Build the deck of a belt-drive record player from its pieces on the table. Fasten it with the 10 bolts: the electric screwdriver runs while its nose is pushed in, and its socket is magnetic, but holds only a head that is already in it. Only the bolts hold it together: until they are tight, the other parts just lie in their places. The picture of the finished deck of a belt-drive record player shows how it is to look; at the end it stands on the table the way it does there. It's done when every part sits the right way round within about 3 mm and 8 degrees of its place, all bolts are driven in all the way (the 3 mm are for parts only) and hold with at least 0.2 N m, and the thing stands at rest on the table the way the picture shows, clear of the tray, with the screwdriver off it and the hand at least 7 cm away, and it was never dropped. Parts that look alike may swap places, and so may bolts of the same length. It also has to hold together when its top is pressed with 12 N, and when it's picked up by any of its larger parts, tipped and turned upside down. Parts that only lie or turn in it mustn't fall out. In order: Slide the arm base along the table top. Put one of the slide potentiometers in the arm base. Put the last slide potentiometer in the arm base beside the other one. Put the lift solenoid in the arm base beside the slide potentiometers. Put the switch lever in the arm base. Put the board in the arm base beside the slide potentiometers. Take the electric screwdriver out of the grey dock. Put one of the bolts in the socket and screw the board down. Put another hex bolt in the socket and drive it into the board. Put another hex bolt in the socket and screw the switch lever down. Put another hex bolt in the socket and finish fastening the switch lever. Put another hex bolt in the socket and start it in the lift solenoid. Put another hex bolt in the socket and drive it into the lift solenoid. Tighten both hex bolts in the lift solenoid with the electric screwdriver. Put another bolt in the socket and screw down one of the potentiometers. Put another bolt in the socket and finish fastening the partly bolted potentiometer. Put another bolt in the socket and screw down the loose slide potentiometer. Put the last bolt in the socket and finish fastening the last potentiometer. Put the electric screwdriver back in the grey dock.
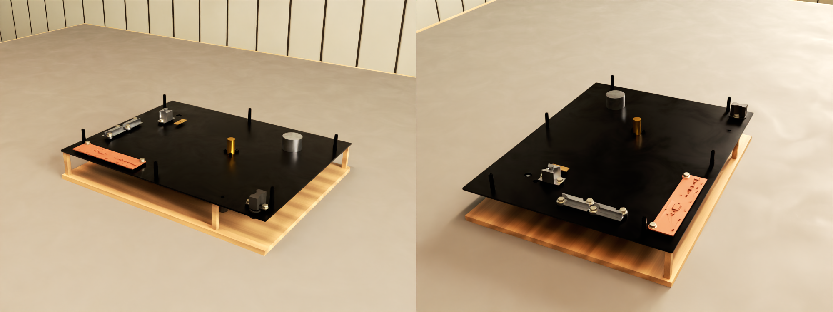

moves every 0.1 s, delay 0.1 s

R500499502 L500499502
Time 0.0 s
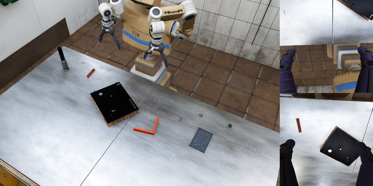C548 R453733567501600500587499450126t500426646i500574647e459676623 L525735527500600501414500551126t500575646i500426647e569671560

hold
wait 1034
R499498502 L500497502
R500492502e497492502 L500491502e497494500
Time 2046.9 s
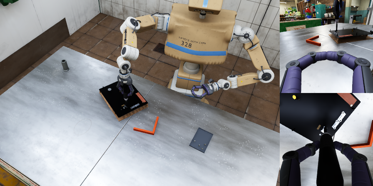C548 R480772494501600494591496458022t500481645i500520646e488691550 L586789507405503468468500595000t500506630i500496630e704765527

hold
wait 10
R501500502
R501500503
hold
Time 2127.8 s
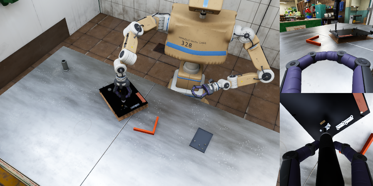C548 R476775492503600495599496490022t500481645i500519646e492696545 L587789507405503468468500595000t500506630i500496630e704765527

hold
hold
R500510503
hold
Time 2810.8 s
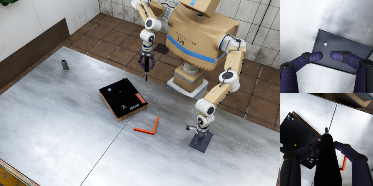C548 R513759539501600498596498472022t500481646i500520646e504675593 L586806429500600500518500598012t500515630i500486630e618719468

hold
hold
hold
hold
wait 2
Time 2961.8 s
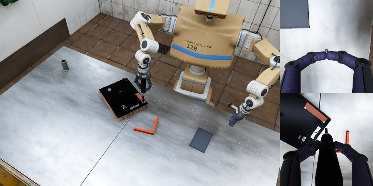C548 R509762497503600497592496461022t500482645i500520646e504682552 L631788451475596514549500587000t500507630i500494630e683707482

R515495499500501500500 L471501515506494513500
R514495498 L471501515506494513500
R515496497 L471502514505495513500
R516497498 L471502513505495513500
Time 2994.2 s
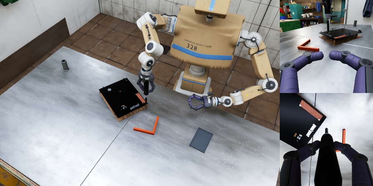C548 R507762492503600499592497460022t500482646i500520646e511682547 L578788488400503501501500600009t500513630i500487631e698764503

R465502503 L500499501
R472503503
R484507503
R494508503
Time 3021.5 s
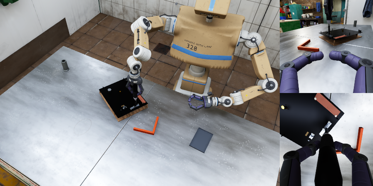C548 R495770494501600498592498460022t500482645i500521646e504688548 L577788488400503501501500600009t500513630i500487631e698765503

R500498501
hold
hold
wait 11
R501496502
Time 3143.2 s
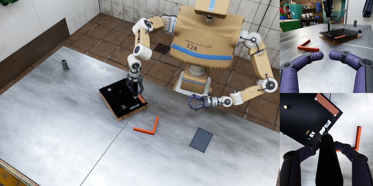C548 R495766494501600499592498460022t500482645i500521646e507689546 L577788488400503501501500600009t500513630i500487631e698765503

R501491502
hold
R501498502
hold
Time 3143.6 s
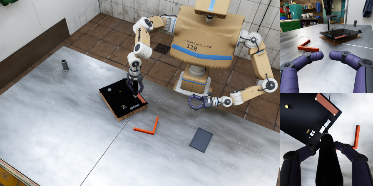C548 R495764493501600498592498460022t500482645i500521646e507688546 L577788488400503501501500600009t500513630i500487631e698765503

hold
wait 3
B499497504
B496487516
B492473534
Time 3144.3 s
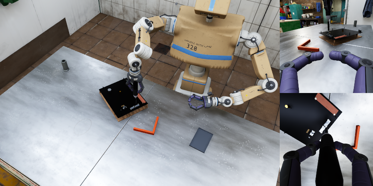C548 R495764493501600499592498461022t500482645i500521646e506688546 L578788488400503500500500600009t500513630i500487631e698765506

B489461549
B488453559
B488451561
B488455556
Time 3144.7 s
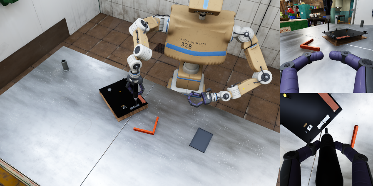C548 R495764487502600499597498475022t500482645i500521646e497688540 L577788495401503485485500599009t500513630i500487631e694765532

B490465544
B494480525
hold
hold
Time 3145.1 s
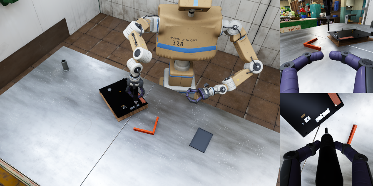C548 R495764482502600499599498486022t500482645i500521646e494689536 L576788499403504475475500597009t500513630i500487631e690765545

hold
hold
hold
hold
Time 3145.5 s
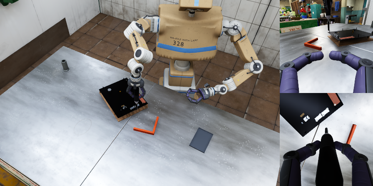C548 R496764482502600499599498486022t500482645i500521646e493688536 L577788498403503475475500597009t500513630i500487631e690765545

hold
hold
hold
hold
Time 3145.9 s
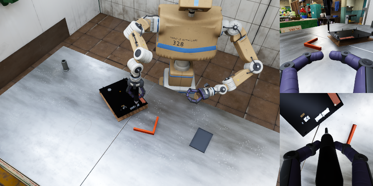C548 R496764482502600499599498486022t500482645i500521646e493688536 L577788498403503475475500597009t500513630i500487631e690765545

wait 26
R495498505500501500500
R489497508500503500500e490496505
R480497511499505500500t500529485
R474497514499507500500
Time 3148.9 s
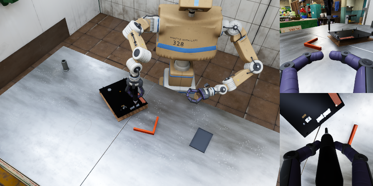C548 R493764484502600499598498483022t500482645i500521646e488687539 L577788498403503475475500597009t500513630i500487631e690764545

R471498515500508499500
R470497514500508499500
R472500512500507500500
R476503511500506500500
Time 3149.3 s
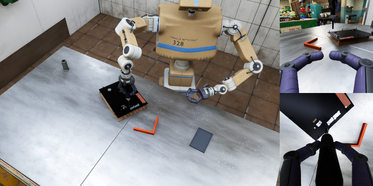C548 R480763489502600498596497472022t500482645i500521646e479687544 L577788498403503475475500597009t500513630i500487631e690764545

R485505508500504500500
R494506504
R500505502
R501501502
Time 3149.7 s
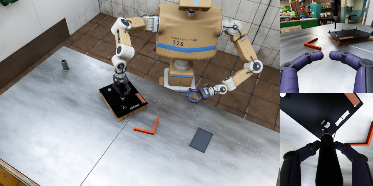C548 R475767491502600498595497468022t500482645i500521646e475689545 L577788498403503475475500597009t500513630i500487631e690764545

hold
hold
hold
hold
hold
hold
hold
hold
hold
hold
hold
hold
hold
hold
hold
hold
hold
hold
hold
hold
hold
hold
hold
hold
hold
hold
hold
hold
hold
hold
hold
hold
hold
hold
hold
hold
hold
hold
hold
hold
hold
hold
hold
hold
hold
hold
hold
hold
hold
hold
hold
hold
hold
hold
hold
hold
hold
hold
hold
hold
hold
hold
hold
hold
hold
hold
hold
hold
hold
hold
hold
hold
hold
hold
hold
hold
hold
hold
hold
hold
hold
hold
hold
hold
hold
hold
hold
hold
hold
hold
hold
hold
hold
hold
hold
hold
hold
hold
hold
hold
hold
hold
hold
hold
hold
hold
hold
hold
hold
hold
hold
hold
hold
hold
hold
hold
hold
hold
hold
hold
hold
hold
hold
hold
hold
hold
hold
hold
hold
hold
hold
hold
hold
hold
hold
hold
hold
hold
hold
hold
hold
hold
hold
hold
hold
hold
hold
hold
hold
hold
hold
hold
hold
hold
hold
hold
hold
hold
hold
hold
hold
hold
hold
hold
hold
hold
hold
hold
hold
hold
hold
hold
hold
hold
hold
hold
hold
hold
hold
hold
hold
hold
hold
hold
hold
hold
hold
hold
hold
hold
hold
hold
hold
hold
hold
hold
hold
hold
hold
hold
hold
hold
hold
hold
hold
hold
hold
hold
hold
hold
hold
hold
hold
hold
hold
hold
hold
hold
hold
hold
hold
Rt500528485
hold
hold
hold
hold
hold
hold
hold
hold
hold
hold
hold
hold
hold
hold
hold
hold
hold
hold
hold
hold
hold
hold
hold
hold
hold
hold
hold
hold
hold
hold
hold
Ri500460477
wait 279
Ri500459477
hold
hold
hold
hold
hold
hold
R501499502500504500500
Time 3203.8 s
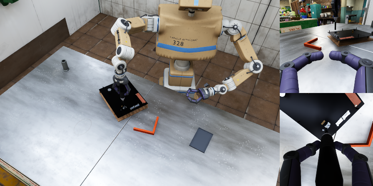C548 R475767491502600498595497468022t500482645i500521646e475689545 L577788498403503475475500597009t500513630i500487631e690764545

R500502502500511500500
R499504502500514500500
R500504502500509499500
R501503502500504499500
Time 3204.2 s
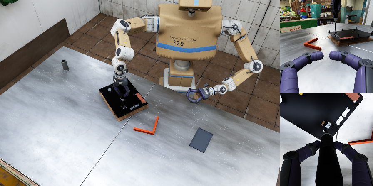C548 R474769491502600498589497454022t500482645i500521646e474690545 L577788498403503475475500597009t500513630i500487631e690764545

R501500502500501500500
hold
hold
hold
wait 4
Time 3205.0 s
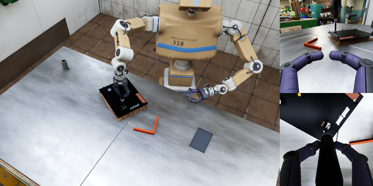C548 R474770491503600498588497453022t500482645i500521646e474691545 L577788498403503475475500597009t500513630i500487631e690764545

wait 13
R500498501
hold
R501499501
R501500502
R502501502
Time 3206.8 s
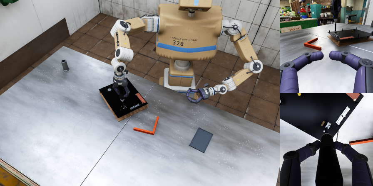C548 R474770491503600498588497453022t500482645i500521646e474691544 L577788498403503475475500597009t500513630i500487631e690764545

R502501502
R501501502
R501501502
R501500502
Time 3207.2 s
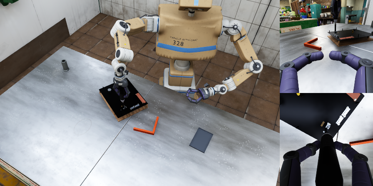C548 R474772491502600498588497453022t500482645i500521646e474692544 L577788498403503475475500597009t500513630i500487631e690764545

R501500502
R501500502
R501501502
R501501502
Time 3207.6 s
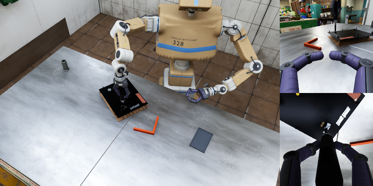C548 R475773491503600498588497453022t500482645i500521646e473692544 L577788498403503475475500597009t500513630i500487631e690764545

R501498502
Rt500528486
hold
hold
hold
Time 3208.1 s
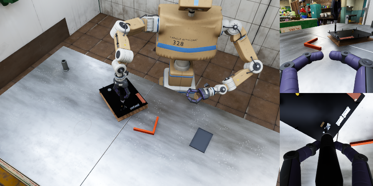C548 R475773491503600498588497453022t500482645i500521646e473692544 L577788498403503475475500597009t500513630i500487631e690764545

hold
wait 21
R501497502
R501497501
R501497501500496500500
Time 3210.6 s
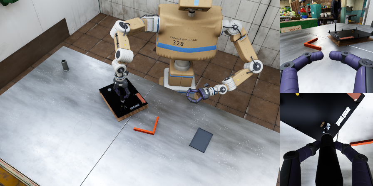C548 R475772491503600498588497453022t500482645i500521646e473692544 L577788498403503475475500597009t500513630i500487631e690764545

R501499502500489500500
R501499502500485500500
R501499502500484500500
R501499502500493500500
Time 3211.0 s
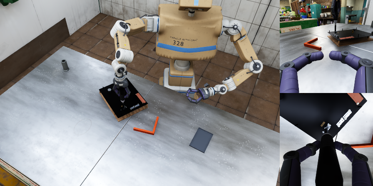C548 R474773491503600498595497468022t500482645i500521646e474692544 L577788498403503475475500597009t500513630i500487631e690764545

R501500502500506500500
R500500502500515500500
R500500503500518500500
R501500503500519500500
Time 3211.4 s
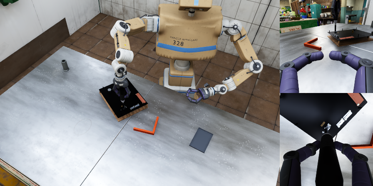C548 R475773491503600498591497459022t500482645i500521646e473693544 L577788498403503475475500597009t500513630i500487631e690764545

R501500503500520500500e502499499
R501499502500517500500
R501499502500513500500
R501500501500503500500
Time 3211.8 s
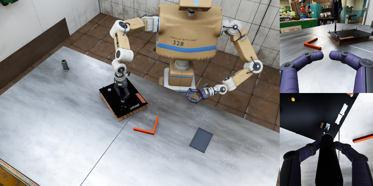C548 R475773491502600497577496437022t500482645i500521646e473692545 L577788498403503475475500597009t500513630i500487631e690764545

R501500502500491500500
R501499502500484501500
R500499501500484501500
R500500501500489500500
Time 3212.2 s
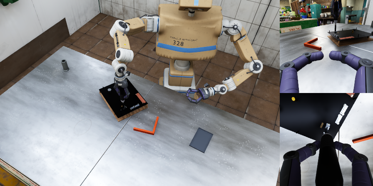C548 R475773491502600497585497447022t500482645i500521646e473692545 L577788498403503475475500597009t500513630i500487631e690764545

hold
hold
hold
hold
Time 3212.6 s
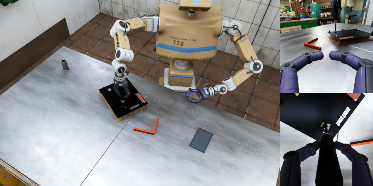C548 R475773491502600497588497452022t500482645i500521646e473692545 L577788498403503475475500597009t500513630i500487631e690764545

hold
hold
hold
hold
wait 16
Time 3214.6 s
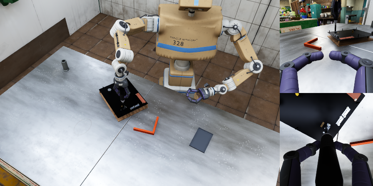C548 R475773491502600497588497452022t500482645i500521646e473692545 L577788498403503475475500597009t500513630i500487631e690764545

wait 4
R501499501
R500498501
R500498502500496500500
R501499502500489500500
R501500502500485500500
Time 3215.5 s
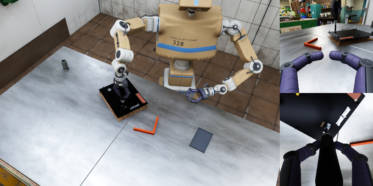C548 R475773491503600498590497456022t500482645i500521646e473691545 L577788498403503475475500597009t500513630i500487631e690764545

R501499501500484500500
hold
R501499501500505500500
R501499501500515500500
